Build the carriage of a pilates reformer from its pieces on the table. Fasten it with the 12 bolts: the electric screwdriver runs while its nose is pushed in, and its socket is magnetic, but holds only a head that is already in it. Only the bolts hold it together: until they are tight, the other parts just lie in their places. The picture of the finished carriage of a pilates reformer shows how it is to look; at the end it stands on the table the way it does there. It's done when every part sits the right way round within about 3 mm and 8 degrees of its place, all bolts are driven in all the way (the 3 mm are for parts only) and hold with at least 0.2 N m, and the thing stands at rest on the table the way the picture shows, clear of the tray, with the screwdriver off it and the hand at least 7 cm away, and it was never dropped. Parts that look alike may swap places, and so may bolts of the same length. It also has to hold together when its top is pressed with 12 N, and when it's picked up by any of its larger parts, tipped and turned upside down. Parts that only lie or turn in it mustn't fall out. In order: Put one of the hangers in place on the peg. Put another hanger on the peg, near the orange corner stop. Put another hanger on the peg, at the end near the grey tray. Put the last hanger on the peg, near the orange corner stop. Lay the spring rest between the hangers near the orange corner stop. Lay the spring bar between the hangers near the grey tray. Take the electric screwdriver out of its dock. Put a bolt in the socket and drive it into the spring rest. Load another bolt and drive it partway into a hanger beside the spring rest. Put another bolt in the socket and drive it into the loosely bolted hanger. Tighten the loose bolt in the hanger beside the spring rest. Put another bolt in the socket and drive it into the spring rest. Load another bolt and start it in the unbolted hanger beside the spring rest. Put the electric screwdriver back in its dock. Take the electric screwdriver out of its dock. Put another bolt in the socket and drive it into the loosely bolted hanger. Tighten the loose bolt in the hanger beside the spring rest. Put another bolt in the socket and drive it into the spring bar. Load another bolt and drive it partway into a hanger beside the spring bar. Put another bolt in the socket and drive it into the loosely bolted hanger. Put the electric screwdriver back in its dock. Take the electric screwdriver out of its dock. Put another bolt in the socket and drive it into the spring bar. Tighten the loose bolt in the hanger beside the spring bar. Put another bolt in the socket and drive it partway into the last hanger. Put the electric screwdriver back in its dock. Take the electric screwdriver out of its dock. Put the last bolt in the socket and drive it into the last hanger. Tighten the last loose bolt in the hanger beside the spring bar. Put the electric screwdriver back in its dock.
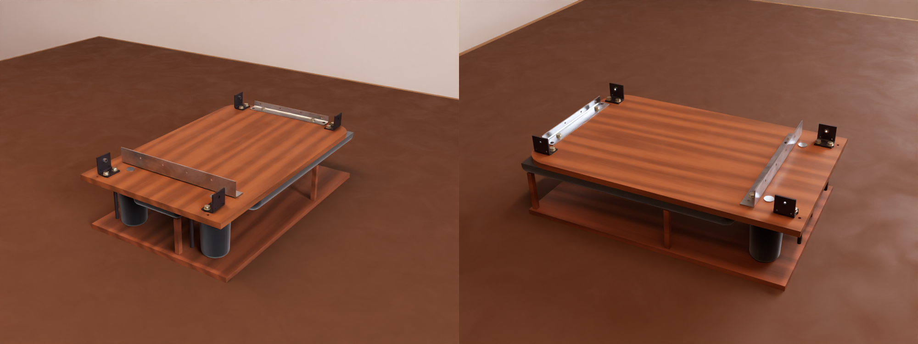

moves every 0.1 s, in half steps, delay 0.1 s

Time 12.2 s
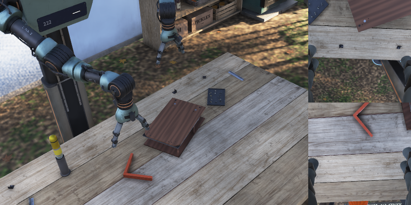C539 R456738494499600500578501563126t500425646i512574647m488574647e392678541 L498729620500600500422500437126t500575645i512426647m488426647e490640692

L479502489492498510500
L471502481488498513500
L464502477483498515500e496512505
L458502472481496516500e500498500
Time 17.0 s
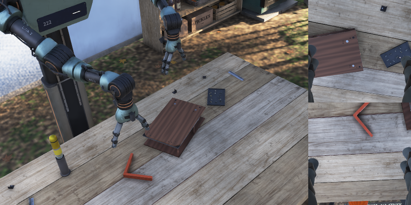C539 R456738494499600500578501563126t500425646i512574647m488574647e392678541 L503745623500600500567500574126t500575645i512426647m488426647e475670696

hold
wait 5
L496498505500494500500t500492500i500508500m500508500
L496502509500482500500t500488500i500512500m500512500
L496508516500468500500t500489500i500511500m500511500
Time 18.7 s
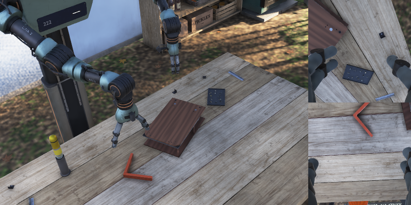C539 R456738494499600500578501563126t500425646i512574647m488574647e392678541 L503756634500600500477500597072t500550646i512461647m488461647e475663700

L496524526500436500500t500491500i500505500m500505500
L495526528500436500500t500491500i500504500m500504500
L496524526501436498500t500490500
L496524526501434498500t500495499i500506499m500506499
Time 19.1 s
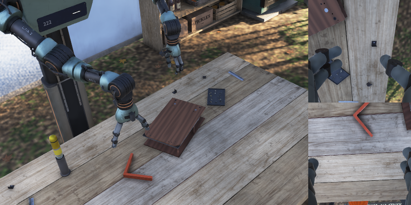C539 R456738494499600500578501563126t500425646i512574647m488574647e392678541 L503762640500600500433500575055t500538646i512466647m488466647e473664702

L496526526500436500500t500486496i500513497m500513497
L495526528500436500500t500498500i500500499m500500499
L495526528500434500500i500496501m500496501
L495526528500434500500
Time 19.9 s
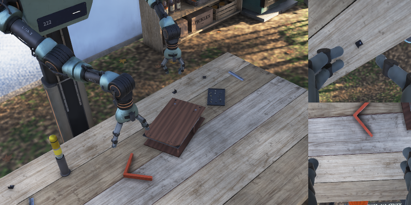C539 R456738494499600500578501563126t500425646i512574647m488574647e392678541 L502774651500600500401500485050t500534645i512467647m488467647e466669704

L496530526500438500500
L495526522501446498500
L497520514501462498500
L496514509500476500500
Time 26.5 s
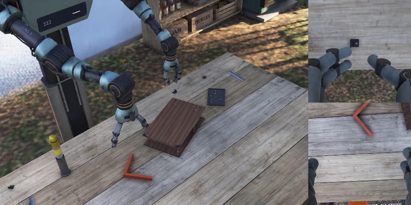C539 R456738494499600500578501563126t500425646i512574647m488574647e392678541 L499796655500600499419500441022t500520645i512481646m488481646e451689696

L488546493501498498500i500502500m500502500
L490542494501498498500
L493534497
L497526501t500499500i500501500m500501500
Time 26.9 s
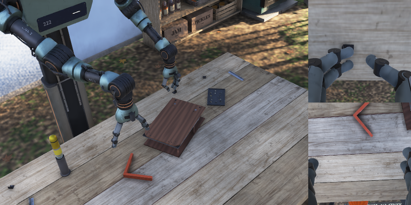C539 R456738494499600500578501563126t500425646i512574647m488574647e392678541 L497806653500600500420500441018t500518644i512483646m488483646e447696689

L503522503
L508514508i500501500m500501500
L511504509t500501501i500498501m500498501
L512500513i500498501m500498501
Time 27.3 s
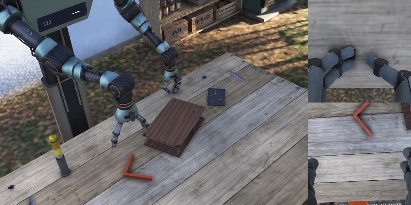C539 R456738494499600500578501563126t500425646i512574647m488574647e392678541 L499809655500600500420500440017t500518645i512483646m488483646e448698686

L513500512
L513504512
L513504512
L511500511
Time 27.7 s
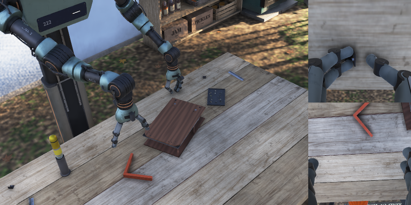C539 R456738494499600500578501563126t500425646i512574647m488574647e392678541 L502810657500600499420500440019t500519645i512482647m488482647e450698685

L511496511
L506494507
hold
hold
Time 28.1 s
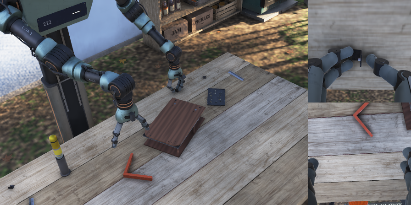C539 R456738494499600500578501563126t500425646i512574647m488574647e392678541 L504810659501600500420500440020t500519645i512482647m488482647e452697685

L498498499
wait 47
Lt500498500i500503500m500503500
Lt500496500i500506500m500506500
Lt500496500
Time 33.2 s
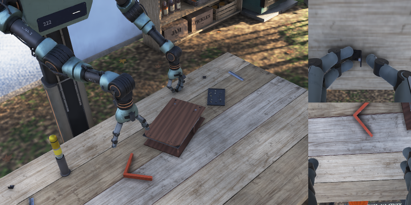C539 R456738494499600500578501563126t500425646i512574647m488574647e392678541 L504810658501600500420500440017t500518645i512483647m488483647e452697685

Lt500496501i500506500m500506500
Lt500496501i500506500m500506500
Lt500495500i500506500m500506500
Lt500494500i500506500m500506500
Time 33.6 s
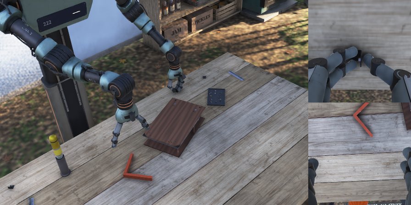C539 R456738494499600500578501563126t500425646i512574647m488574647e392678541 L504810658501600500420500440005t500513646i512491647m488491647e452697685

Lt500494500
Lt500498499i500502499m500502499
Lt500497498i500503498m500503498
hold
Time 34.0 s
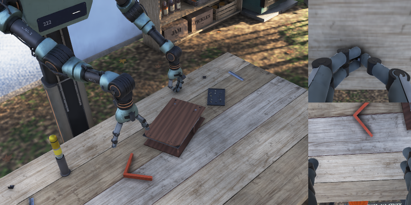C539 R456738494499600500578501563126t500425646i512574647m488574647e392678541 L504810658501600500420500440000t500510646i512494647m488494647e452697685

Lt500495498i500505499m500505499
hold
hold
hold
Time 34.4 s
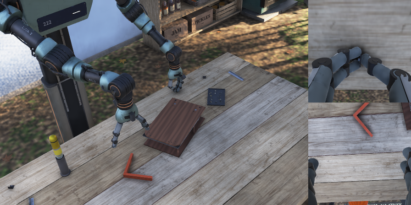C539 R456738494499600500578501563126t500425646i512574647m488574647e392678541 L504810658501600500420500440000t500509646i512495647m488494647e452697685

hold
hold
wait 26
L498488499
L498474499
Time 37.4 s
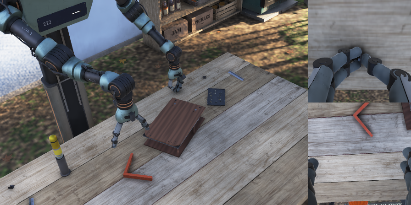C539 R456738494499600500578501563126t500425646i512574647m488574647e392678541 L504810658501600500420500440000t500510646i512495647m488495647e452697685

L498458488500510500500i500503498
L496448472500524500500
L495444450500542500500
L493446432500554500500
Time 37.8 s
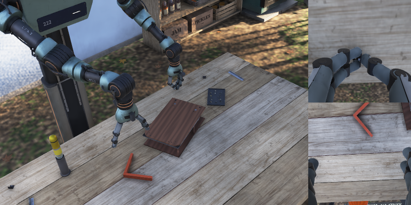C539 R456738494499600500578501563126t500425646i512574647m488574647e392678541 L504801654501600500413501451000t500510646i512495647m488495647e452693690

L493448423500560500500
L493450423500562500500m500504498
L491454423499564502500
L491460427499562502500
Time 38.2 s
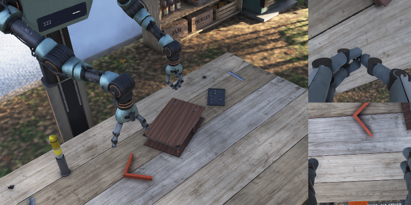C539 R456738494499600500578501563126t500425646i512574647m488574647e392678541 L503790638501600499400501495000t500510646i512495647m488495647e452695687

L490462429500562500500
L490466431500558500500
L492474440500548500500
L496484457500534500500
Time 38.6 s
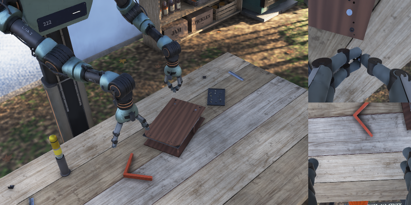C539 R456738494499600500578501563126t500425646i512574647m488574647e392678541 L501782622500600499408500539000t500510646i512495647m488495647e451701679

L496494479500518500500
L496498494
hold
hold
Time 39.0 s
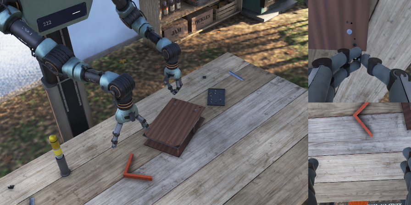C539 R456738494499600500578501563126t500425646i512574647m488574647e392678541 L501781618500600500413500550000t500510646i512495647m488495647e450702676

hold
hold
Li500503499
hold
hold
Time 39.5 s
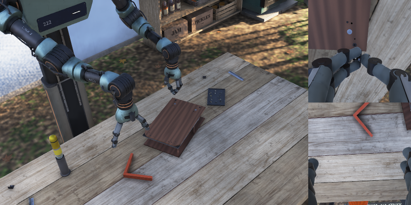C539 R456738494499600500578501563126t500425646i512574647m488574647e392678541 L501781618500600500413500549000t500510646i512494647m488495647e450702676

hold
hold
hold
hold
hold
hold
hold
hold
Lt500494498
hold
hold
Lt500495498
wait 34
L498500499i500504498
L497514492
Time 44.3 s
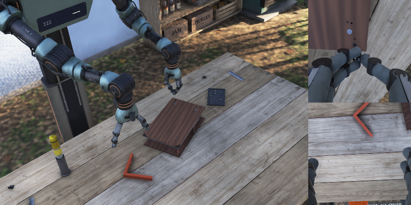C539 R456738494499600500578501563126t500425646i512574647m488574647e392678541 L501781618500600500413500549000t500509646i512494647m488495647e450702676

L495530485498498499500
L495538487
L497534492
L496524498
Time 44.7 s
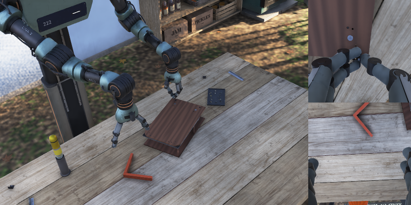C539 R456738494499600500578501563126t500425646i512574647m488574647e392678541 L500788615500600499413500549000t500509646i512494647m488495647e448705670

L496514500
hold
hold
hold
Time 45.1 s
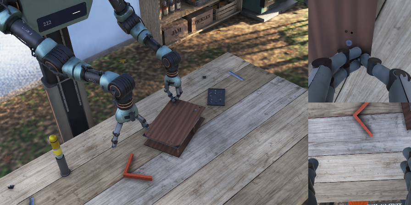C539 R456738494499600500578501563126t500425646i512574647m488574647e392678541 L500791615500600499413501549000t500509646i512494647m488495647e448706669

hold
hold
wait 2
Lt500496499m500503499
Lt500498499i500501499m500501499
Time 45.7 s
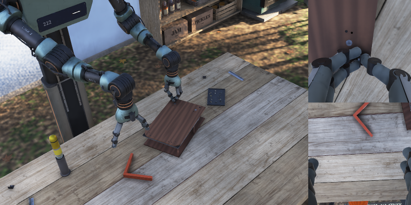C539 R456738494499600500578501563126t500425646i512574647m488574647e392678541 L500791615500600499413501549000t500509646i512494647m488494647e448706669

Lt500501500i500499500m500499500
Lt500502500i500498500m500498500
Lt500503500i500497500m500497500
Lt500504500i500496500m500496500
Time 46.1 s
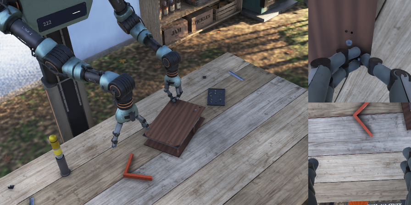C539 R456738494499600500578501563126t500425646i512574647m488574647e392678541 L500791615500600499413501549002t500511646i512492647m488492647e448706669

Lt500507500i500491500m500491500
Lt500505500i500493500
Lt500503499m500495499
hold
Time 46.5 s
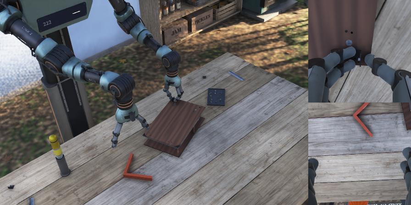C539 R456738494499600500578501563126t500425646i512574647m488574647e392678541 L500791615500600499413501549016t500517646i512485647m488485647e448706669

hold
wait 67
L497484501
L499466502
L502450510500504500500
